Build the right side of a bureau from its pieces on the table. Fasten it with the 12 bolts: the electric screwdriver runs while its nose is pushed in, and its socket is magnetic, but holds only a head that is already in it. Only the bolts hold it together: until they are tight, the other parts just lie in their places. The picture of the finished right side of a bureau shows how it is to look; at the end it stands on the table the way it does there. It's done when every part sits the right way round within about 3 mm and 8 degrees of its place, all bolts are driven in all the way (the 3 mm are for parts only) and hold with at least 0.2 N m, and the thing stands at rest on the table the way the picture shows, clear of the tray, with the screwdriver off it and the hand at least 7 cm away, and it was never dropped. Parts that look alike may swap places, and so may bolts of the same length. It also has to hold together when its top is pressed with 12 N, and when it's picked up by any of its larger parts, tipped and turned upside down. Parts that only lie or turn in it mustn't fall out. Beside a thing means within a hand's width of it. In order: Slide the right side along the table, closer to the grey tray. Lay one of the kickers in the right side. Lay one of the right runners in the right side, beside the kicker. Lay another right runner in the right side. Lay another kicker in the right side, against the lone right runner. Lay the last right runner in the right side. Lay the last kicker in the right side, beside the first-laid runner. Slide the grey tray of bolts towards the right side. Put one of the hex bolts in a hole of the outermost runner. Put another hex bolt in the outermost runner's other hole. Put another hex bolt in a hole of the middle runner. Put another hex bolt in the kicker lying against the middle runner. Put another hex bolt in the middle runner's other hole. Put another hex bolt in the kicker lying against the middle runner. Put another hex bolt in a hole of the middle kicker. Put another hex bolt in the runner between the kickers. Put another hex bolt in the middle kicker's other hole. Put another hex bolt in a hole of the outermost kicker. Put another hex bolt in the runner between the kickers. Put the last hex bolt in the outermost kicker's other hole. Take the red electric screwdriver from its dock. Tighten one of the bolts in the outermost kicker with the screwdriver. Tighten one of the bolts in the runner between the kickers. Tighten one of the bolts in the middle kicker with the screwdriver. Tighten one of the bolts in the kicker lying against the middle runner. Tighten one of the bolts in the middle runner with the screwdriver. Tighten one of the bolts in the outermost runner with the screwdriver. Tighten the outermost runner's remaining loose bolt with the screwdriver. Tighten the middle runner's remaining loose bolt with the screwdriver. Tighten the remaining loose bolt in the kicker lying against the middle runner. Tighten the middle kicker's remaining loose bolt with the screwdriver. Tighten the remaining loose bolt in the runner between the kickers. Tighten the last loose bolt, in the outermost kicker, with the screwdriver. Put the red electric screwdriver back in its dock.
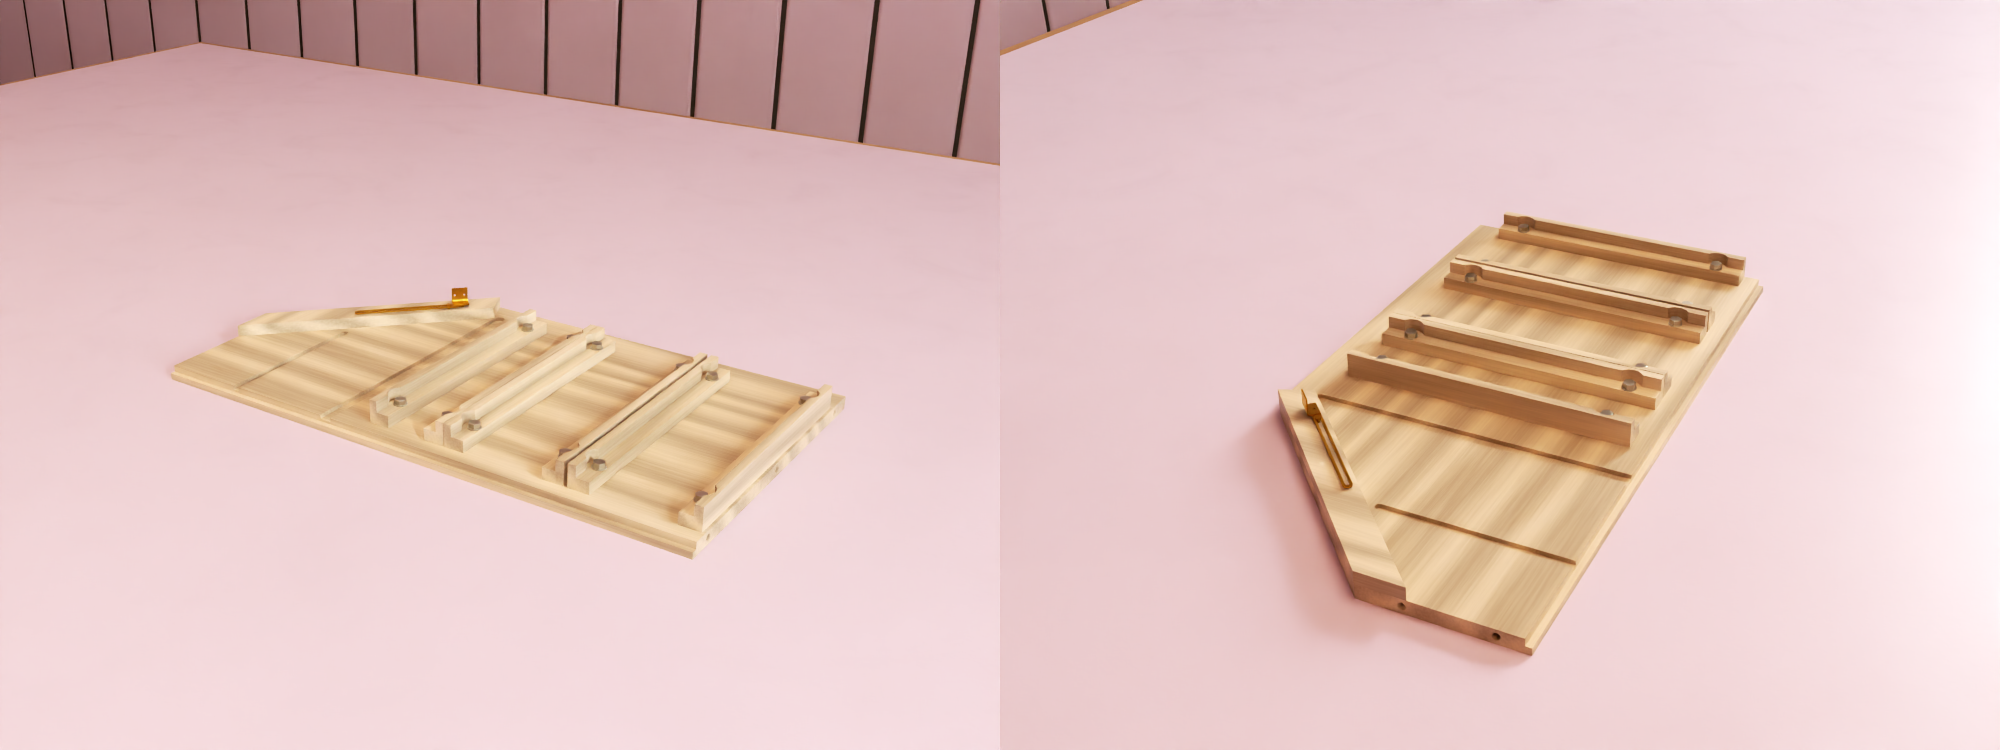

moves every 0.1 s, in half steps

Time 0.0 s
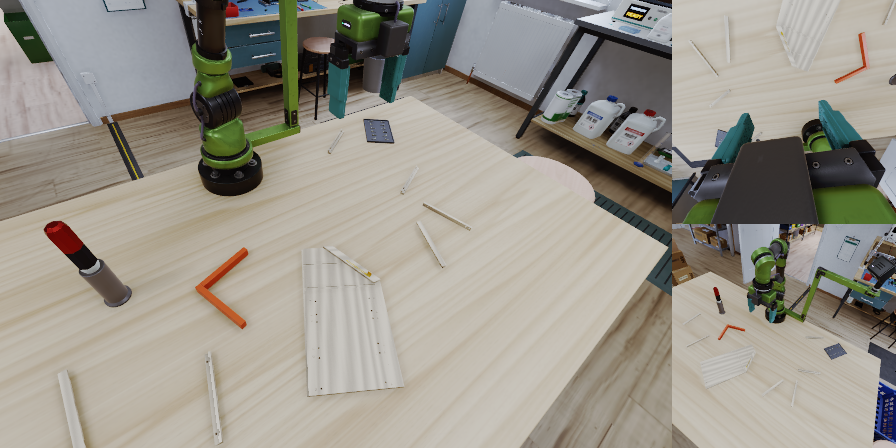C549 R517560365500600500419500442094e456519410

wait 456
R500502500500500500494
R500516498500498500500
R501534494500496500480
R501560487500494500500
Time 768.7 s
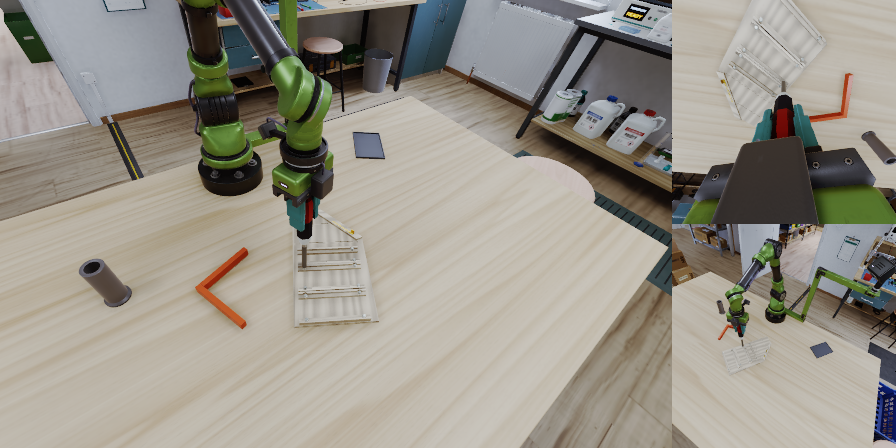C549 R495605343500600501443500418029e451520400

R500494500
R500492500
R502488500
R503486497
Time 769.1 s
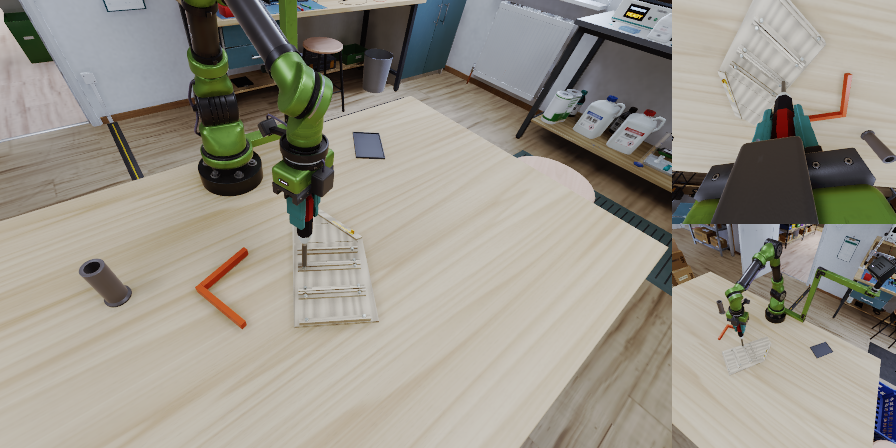C549 R495603343500600501443500418029e451520401

R505486497
R507488496
hold
hold
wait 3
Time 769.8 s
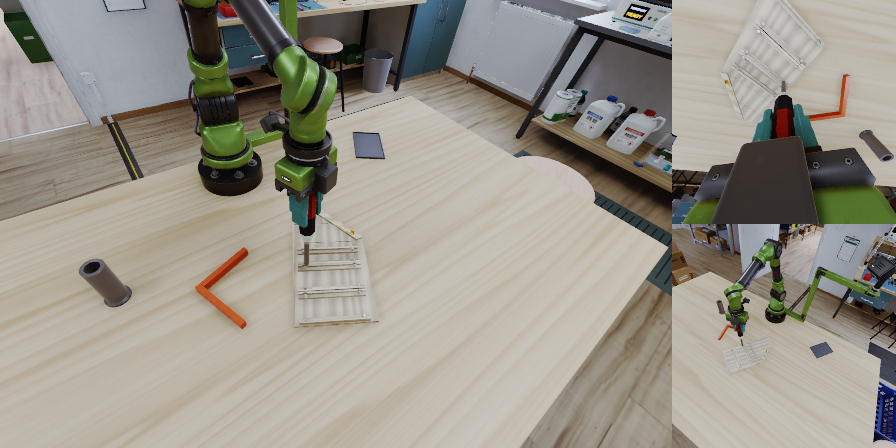C549 R496602342500600501443500418029e451520400

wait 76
R498500500
R494506501
R492512502
R494512501
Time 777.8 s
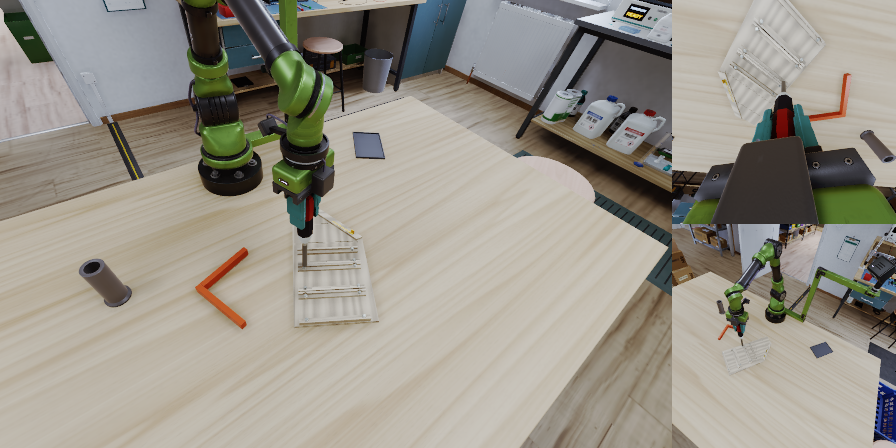C549 R495604343500600501443500418029e451520401

R498510500
R498508500
R500504500
R500504500
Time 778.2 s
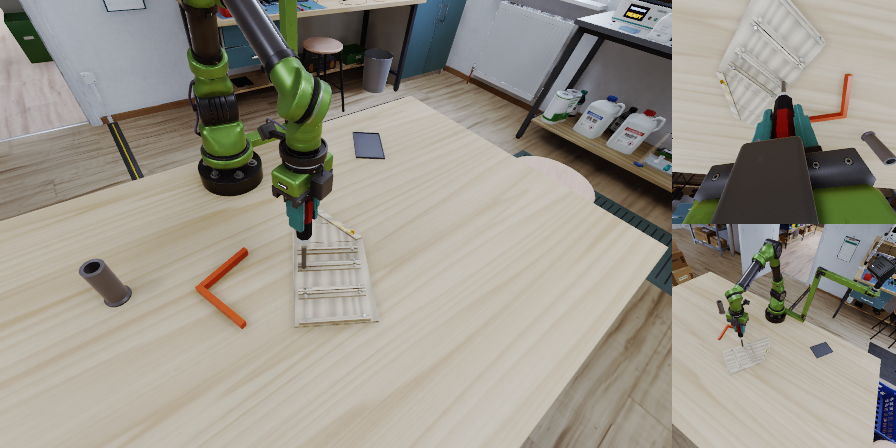C549 R495605343500600501443500418029e451520400

R500504502
hold
R501504504
R501506504
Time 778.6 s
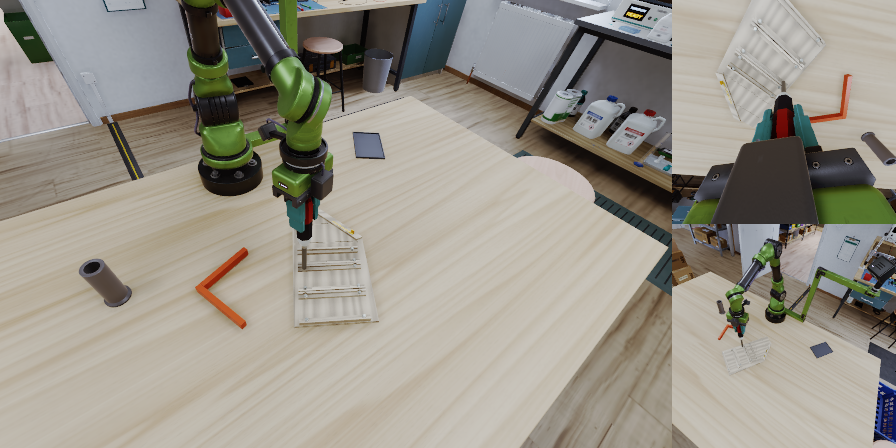C549 R495606343500600499443499418029e451520401

hold
R501506504
hold
hold
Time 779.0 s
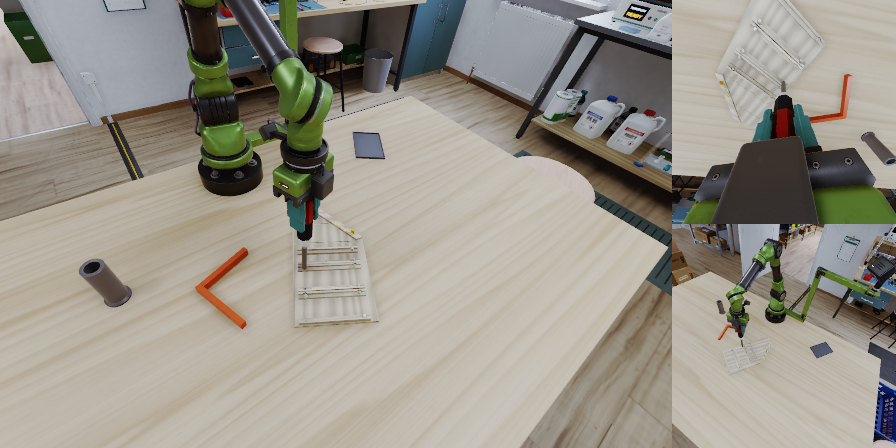C549 R495606343500600499443499418029e451520401

R500508502
hold
hold
hold
